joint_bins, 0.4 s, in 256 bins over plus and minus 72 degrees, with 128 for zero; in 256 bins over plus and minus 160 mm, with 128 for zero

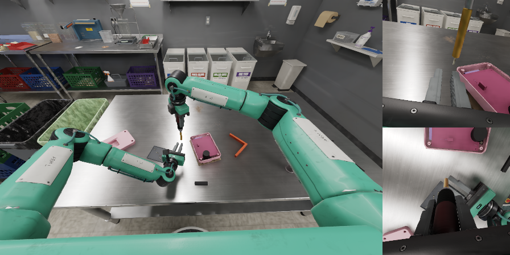R joints 82 10 -79 83 -99 98 131, 606 40 263, 0 0 -100, -86 -50 0, 30. L joints 71 25 -126 108 -31 -80 -58, 590 52 99, 95 -26 -16, -26 -97 1, 14. Torso joints 673. Base. Camera 137 -1 705, 70 -2 -72, -3 -100 0

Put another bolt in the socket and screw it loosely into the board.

128 140 129 126 129 127 114 22 127 117 137 125 149 125 119 33 129 128 128 128
